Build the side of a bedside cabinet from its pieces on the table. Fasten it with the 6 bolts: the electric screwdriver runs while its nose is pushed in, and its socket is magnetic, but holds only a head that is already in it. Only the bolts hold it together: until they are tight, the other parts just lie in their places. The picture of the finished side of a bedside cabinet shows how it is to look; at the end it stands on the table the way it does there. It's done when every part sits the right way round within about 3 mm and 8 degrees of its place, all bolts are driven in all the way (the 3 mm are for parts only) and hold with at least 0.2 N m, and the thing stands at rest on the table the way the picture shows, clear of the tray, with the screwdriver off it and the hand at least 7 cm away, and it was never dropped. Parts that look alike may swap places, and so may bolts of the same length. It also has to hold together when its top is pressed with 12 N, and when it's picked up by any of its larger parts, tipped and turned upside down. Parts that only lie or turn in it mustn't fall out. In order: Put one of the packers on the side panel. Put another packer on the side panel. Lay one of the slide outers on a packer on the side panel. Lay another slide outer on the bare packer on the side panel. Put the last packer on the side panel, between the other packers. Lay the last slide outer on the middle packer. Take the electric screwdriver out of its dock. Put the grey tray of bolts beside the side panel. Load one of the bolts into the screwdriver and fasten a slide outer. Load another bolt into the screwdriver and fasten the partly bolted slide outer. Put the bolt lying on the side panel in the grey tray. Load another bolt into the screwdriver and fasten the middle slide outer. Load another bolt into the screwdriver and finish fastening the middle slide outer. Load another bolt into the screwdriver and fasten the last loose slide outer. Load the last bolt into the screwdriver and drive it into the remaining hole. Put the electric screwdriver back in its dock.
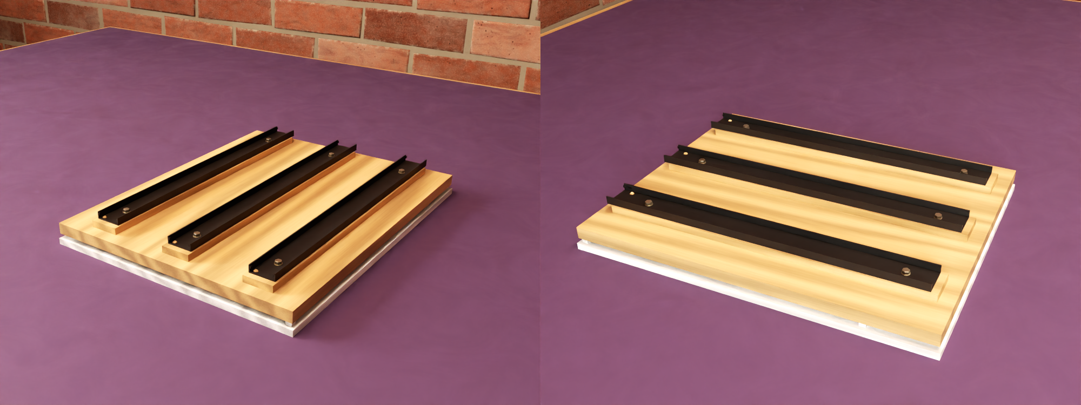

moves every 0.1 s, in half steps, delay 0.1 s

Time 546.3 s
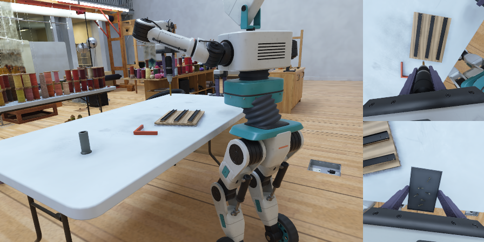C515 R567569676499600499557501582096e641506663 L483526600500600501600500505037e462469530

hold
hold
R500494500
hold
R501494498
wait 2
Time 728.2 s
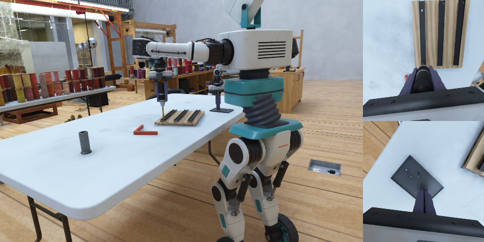C515 R563597685500600500400500500002e633520660 L469562608500600501599500487037e458487536

hold
L500510500
hold
hold
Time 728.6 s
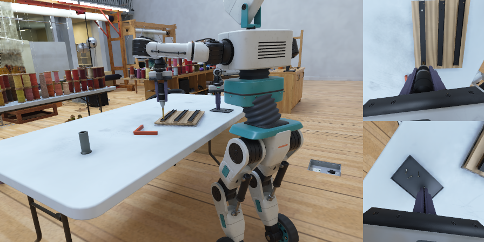C515 R563597685500600500400500500002e633520660 L469562608500600501599500487037e458488536

L499510497
hold
hold
hold
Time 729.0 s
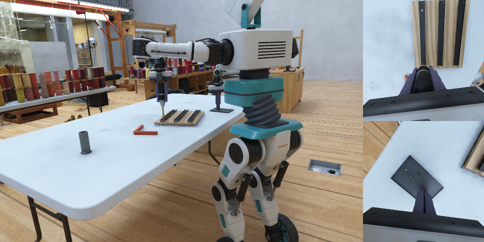C515 R563597685500600500400500500002e633520660 L469562608500600501599500487037e458488535

hold
L500510500
hold
hold
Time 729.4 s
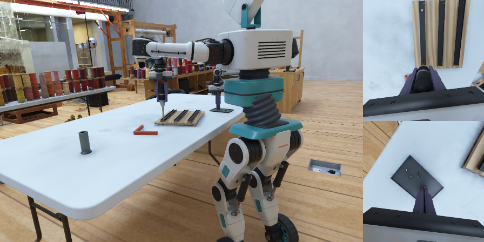C515 R563597685500600500400500500002e633520660 L469562608500600501599500487037e458488536

L498510499
hold
hold
L498510499
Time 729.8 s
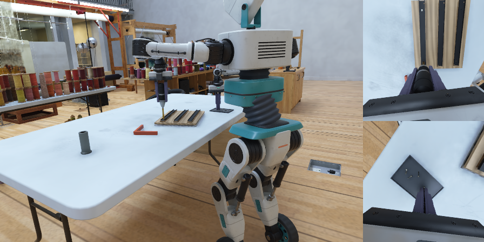C515 R563597685500600500400500500002e633520660 L469563608500600501599500487037e458488536

hold
hold
L500510500
hold
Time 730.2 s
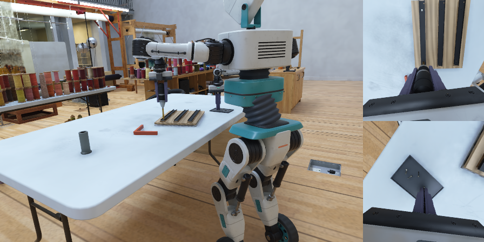C515 R563597685500600500400500500002e633520660 L469563608500600501599500487037e458488536

hold
L499510497
hold
hold
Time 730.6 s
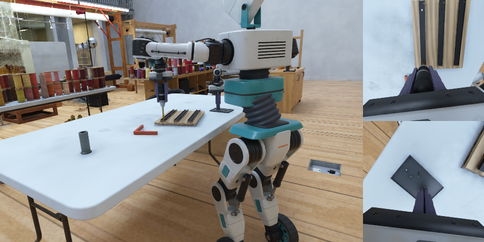C515 R563597685500600500400500500002e633520660 L469563608500600501599500487037e458488536

hold
Le497552498
L500510500
hold
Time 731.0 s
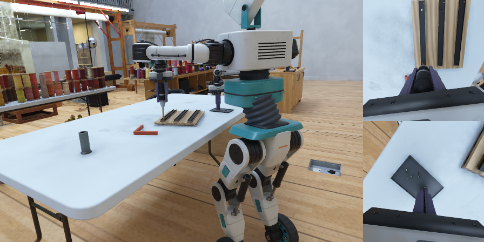C515 R563597685500600500400500500002e633520660 L469563608499600501599501487037e457492536

R502504501 L498510499
hold
hold
hold
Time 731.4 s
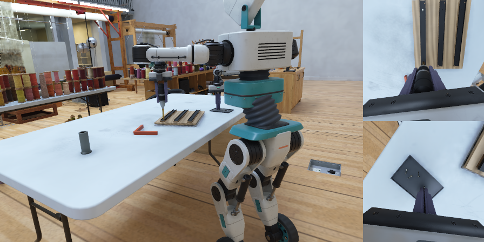C515 R563597685500600500400500500002e633520660 L469563608500600501599500489037e457494535

hold
hold
hold
Le500518500
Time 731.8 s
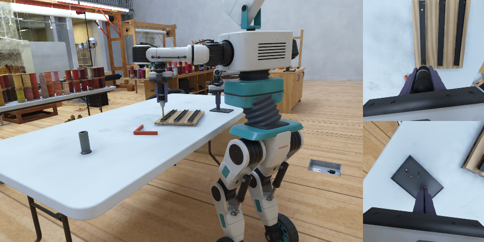C515 R563597685500600500400500500002e633520660 L469563608500600501599500487037e457494535

hold
hold
hold
R502502501 L500508500
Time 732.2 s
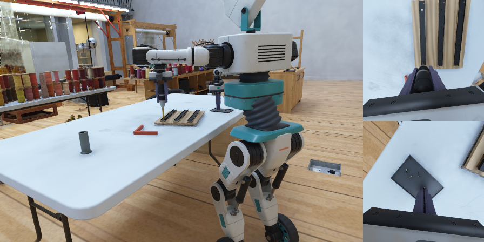C515 R563597685500600500400500500002e633522660 L469563608500600501599500487037e457496535

R502496501 L500504500
R502486501 L500496500
R497472501500502500500 L501488498
R497464498496504502500 L502480501
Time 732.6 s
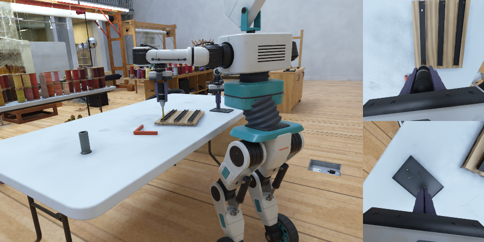C515 R563594685501600500400501501002e634521660 L469562608500600501599500487037e457496535

R494460491493508508500 L510466506
R489462487491514515500 L525458517
R482476480483522525500 L539464528
R474486473476528532500 L550468537
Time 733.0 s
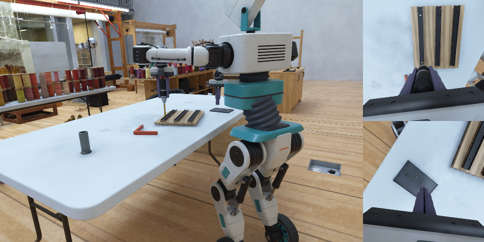C515 R561586683492599494401492509002e636519661 L473556611500600501599500487037e458494537

R472490469472532535500 L562470544
R470490468468532537500 L569470549
R469490467464532537500 L570470550
R469490467460532535500 L570470550e526476565
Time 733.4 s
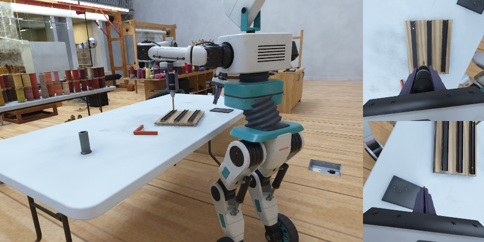C515 R554584676463590478411472537002e647524659 L487550621500600500599500487037e460491550

R470488468459530533500 L570470550
R472486469457528532500 L570470550
R471484471455526531500 L572472551
R471486471452524529500 L569472551
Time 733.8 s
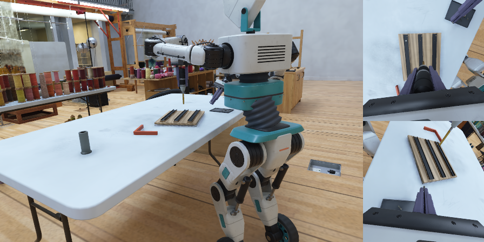C515 R547581669436568464431469565002e655534655 L503543632500600500599500487037e467486565

R474486470450520528500 L569472551
R474484470451516527500 L569472551
R475484471452514525500 L566476549
R475486471456512522500 L559480545
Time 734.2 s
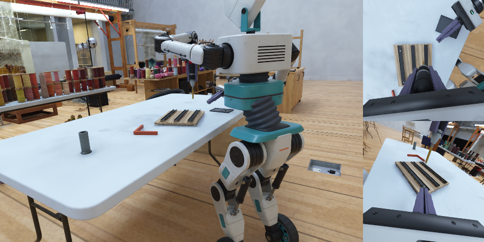C515 R541577663419537454447485583002e656544648 L518538643500600500599500487037e478483580

R473488475465508519500 L548490533
R470490477476504513500 L535502523
R467496478487502506500 L518512513
R467500480496502502500 L506516506
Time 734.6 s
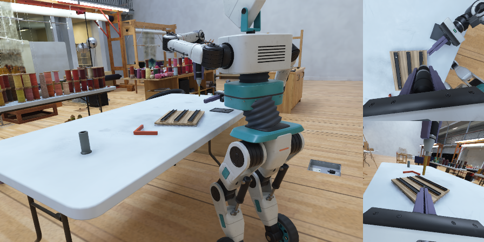C515 R535575657413515453452500588002e652552643 L528537650500600500599500487037e488481589

R471500482 L502514501
R476500486500500500500 L500508500
R482498491 L500502500
R490498497
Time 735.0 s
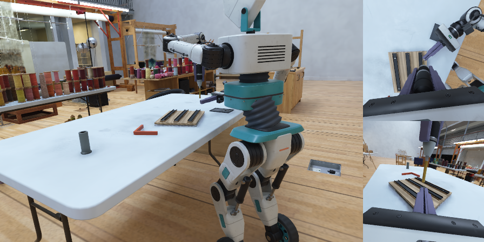C515 R529575654413514453452500588002e649554642 L528540651500600501599500487037e488483589

R497498498
hold
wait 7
L500498500
L501500503
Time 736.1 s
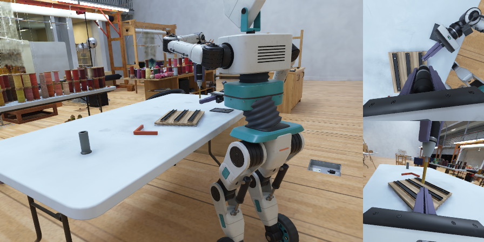C515 R528575653413514453453500588002e648554642 L528540651500600501599500487037e488483589

L501504505
L501506505
L501504505
L501502505
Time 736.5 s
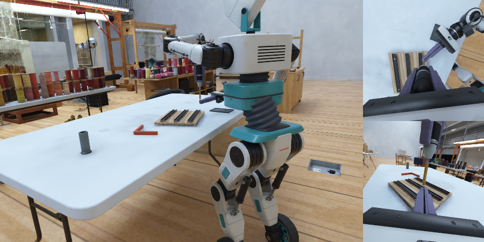C515 R528575653413514453453500588002e648554642 L528542652500600500599500487037e489484590

L501502503
L501502503
L499502502
hold
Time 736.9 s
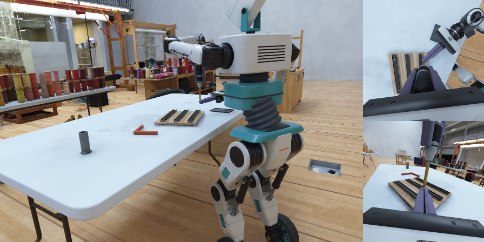C515 R528575653413514453453500588002e648554642 L528543653500600501599500487037e489484590

L498500499
L499500497
hold
L504498498
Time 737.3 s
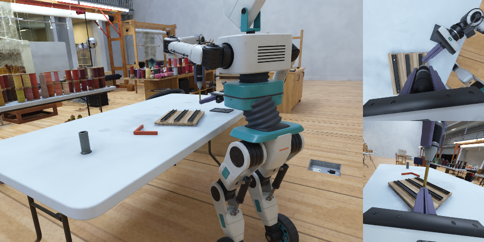C515 R528575653413514453453500588002e648554642 L528543652500600501599500487037e489484590

L504498500
L502498504
L498498503
L494498499
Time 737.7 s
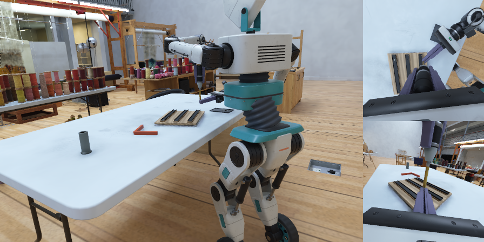C515 R528574653413514453453500588002e648554642 L528543653499600500599501487037e489484591

L496498495
L500498493
L502500497
L502500501
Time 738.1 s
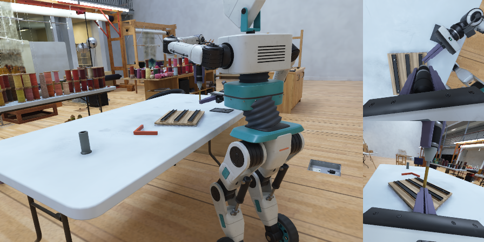C515 R528575653413514453452500588002e648554642 L528543652500600502599500487037e488484590

L501502503498472499500
L502500501500432500500
L501500498500408500500
L501498498500402500500e501484498
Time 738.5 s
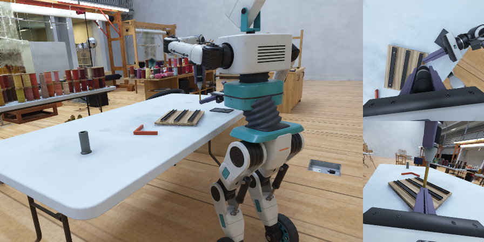C515 R528575653413514453453500588001e648554642 L529543652500600501598500521037e489484590

L500500500500400500500
L500500500500400500500
L500500500500440500500
L500498500500502500500
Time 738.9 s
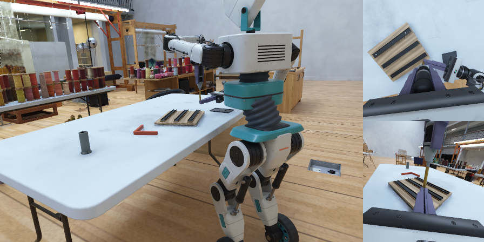C515 R528575653413514453453500588001e648554641 L529543653499600501559500581037e489482590

L502498501500516500500
L502500501500488500500
L500500500500488500500
L500500500500518500500
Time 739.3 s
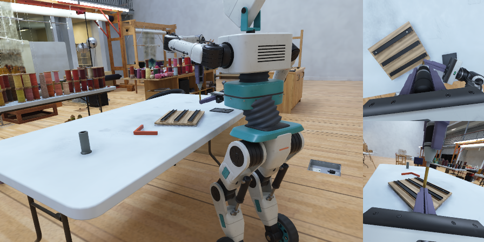C515 R528575653413514453453500588001e648554641 L529543653499600500558500581037e489481590

L500500500500522500500
L500500500500500500500
L500500500500488500500
hold
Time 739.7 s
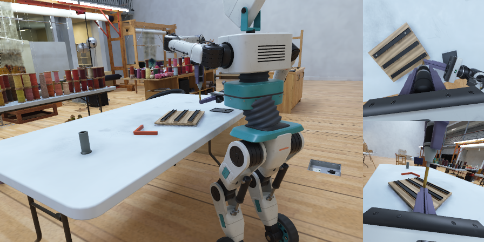C515 R528575653413515453453500588001e648554642 L529543653499600500563500577037e489482590

hold
hold
hold
hold
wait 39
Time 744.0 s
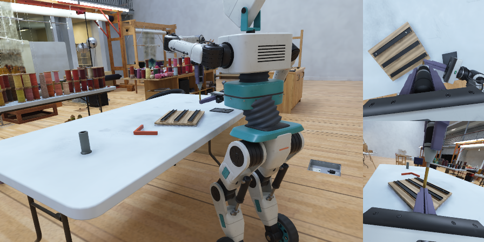C515 R528575653413514453453500588001e648554641 L529544653499600500562500579037e489482590

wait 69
R500500500500500500514
R500500500500500500512
hold
hold
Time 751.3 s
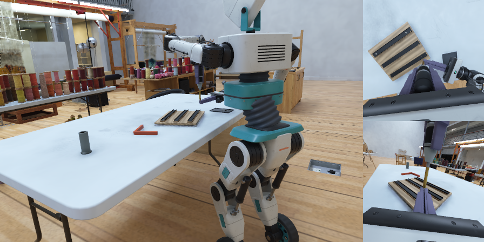C515 R528575653413514453453500588009e648554642 L529544653499600500562500579037e489482590

hold
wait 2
R506500501
R511500504
R518498509
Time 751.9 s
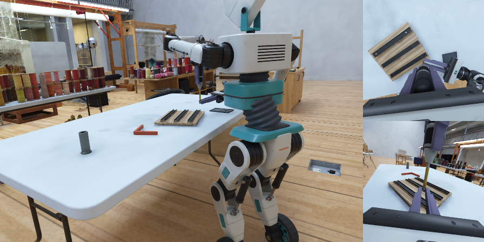C515 R529575654413514453453500588013e648554641 L529544653499600500562500579037e489482590

R523498512
R527498514
R523500512
R518500509
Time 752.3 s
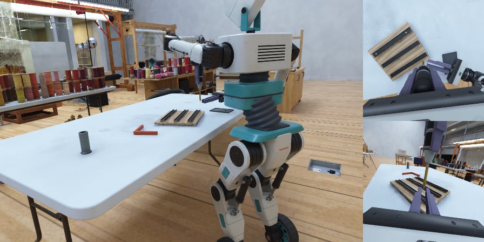C515 R534574656413514453453500588013e651553642 L529544653499600500562500579037e489482590

R510500506
R505500503
hold
hold
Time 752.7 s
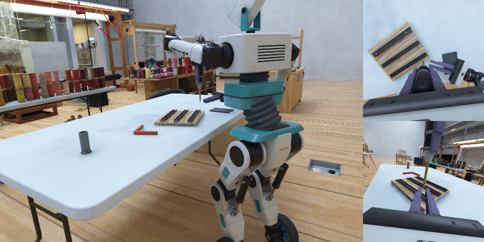C515 R536574657413514453453500588013e653552642 L529544653499600500562500579037e489482590

hold
hold
hold
hold
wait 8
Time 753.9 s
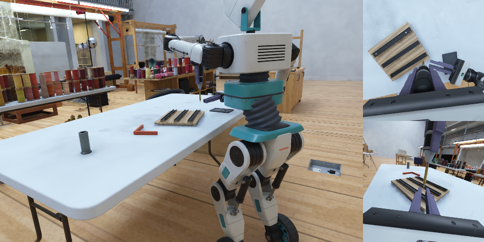C515 R536574657413514453453500588013e653552642 L529544653499600500562500579037e489482590

hold
hold
hold
hold
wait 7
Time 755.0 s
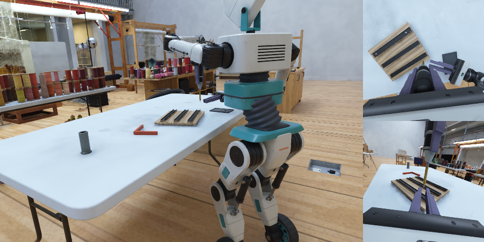C515 R536574657413514453453500588013e653552642 L529544653499600500562500579037e489482590

hold
hold
hold
hold
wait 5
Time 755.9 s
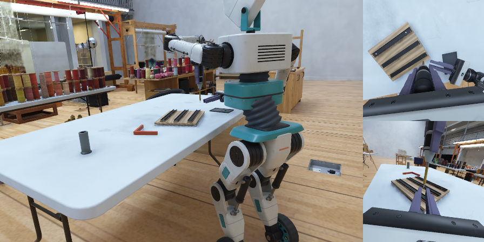C515 R536574657413514453453500588013e653552642 L529544653499600500562500579037e489482590

hold
hold
hold
hold
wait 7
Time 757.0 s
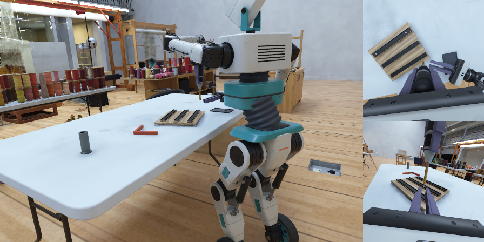C515 R536574657413514453453500588013e653552642 L529544653499600500562500579037e489482590

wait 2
R502500501501500498500 L497498501500504500500
R507502504504500493500 L489500503500514500500
R515506507511498486503 L476504504500528500500
R526510511517498475500 L460508508500546500500
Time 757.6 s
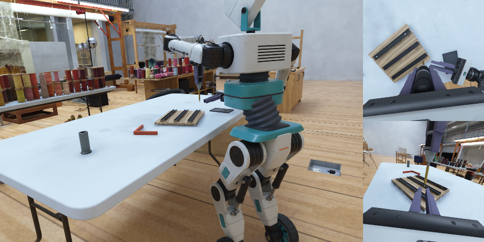C515 R537575658414519453452500588013e653552642 L527544653499600500568500573037e489482590

R535514516522498467500 L446512512500562500500
R541516520527496463496 L437514516500574500500
R548518522530496458495 L434516516503578499500
R552516522531496456500 L438520514503574499500
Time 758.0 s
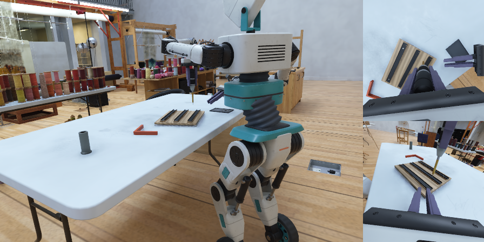C515 R545578662423548458450496586016e659542648 L515548656500600500595500532037e486485589

R553514525530494458505 L449520511502562501500
R553516525529494457500 L464520509499544502500
R554514523528494454500 L478516505500528500500
R554512523528494454500 L490510501
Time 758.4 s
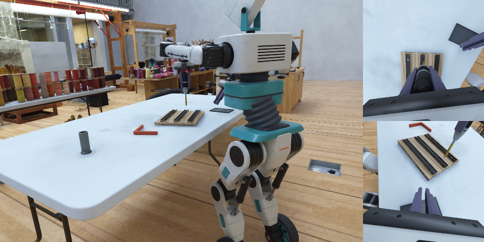C515 R557582667446579470445494583011e662530654 L504553658500600500600500491037e484489587

R555510524528492454500 L497504498502504501500
R555510524527492456500 L500500500
R551508524526494457503
R547506523521494461500
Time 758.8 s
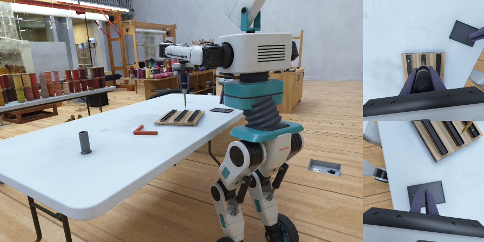C515 R569584673478597487439497579014e657522659 L503554658500600501599500487037e483490587

R536502517517494468496
R525500513512496477500
R515500507507498488500
hold
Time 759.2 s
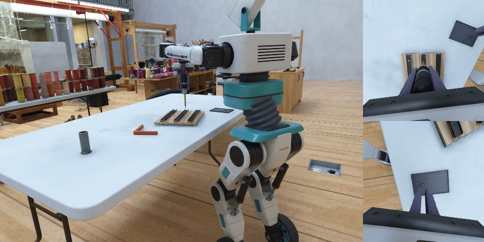C515 R576585677499600498436501577010e651518661 L503554658500600501599500487037e483490587

R502500501501500498500
hold
hold
hold
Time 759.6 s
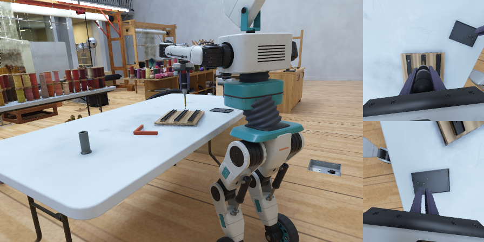C515 R577585677501600499436501577010e650517661 L503554658500600501599500487037e483490587

hold
hold
hold
hold
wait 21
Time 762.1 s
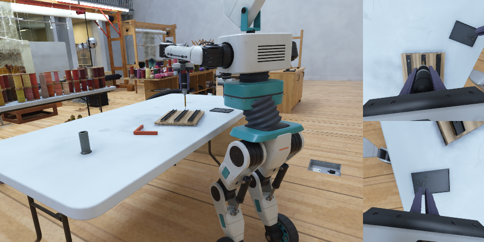C515 R577585677500600499436501577010e650517661 L503554658500600501599500487037e483490587

hold
hold
hold
hold
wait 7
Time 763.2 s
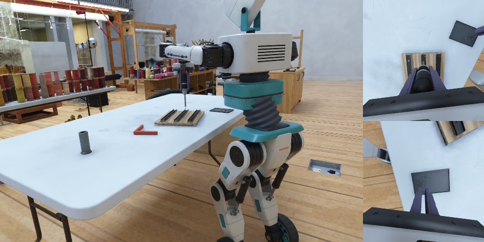C515 R577585677500600499436501577010e650517661 L503554658500600501599500487037e483490587

hold
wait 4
L501500498
L501506498
L500512500
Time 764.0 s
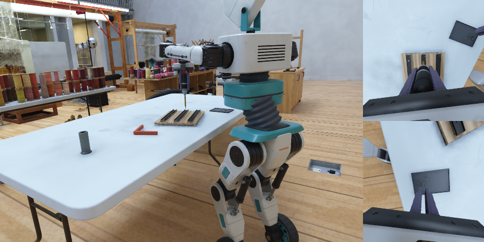C515 R577585677500600499436501577010e650517661 L503554658500600501599500487037e483490587

L500514500
L502512501
L501508498
L501506498
